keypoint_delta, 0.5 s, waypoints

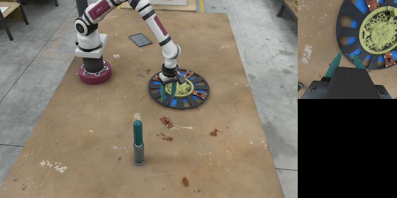R 89 754 804, 0 100 -1, 90 1 43, 40. Camera 1563, 0 69 72, 100 0 0

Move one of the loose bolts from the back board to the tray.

R500500500505500503495500497
